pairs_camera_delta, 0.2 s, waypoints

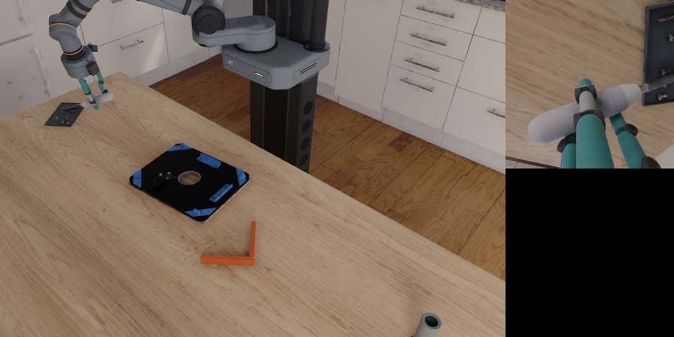R -554 -245 1599, 9 63 77, -88 41 -23, 45. Base. Camera 1651, 0 -77 -64

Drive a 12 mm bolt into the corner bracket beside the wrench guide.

position x=-6 y=+3 z=+4 grip=-14 | base forward=+0 left=-1 turn_left=+0.0
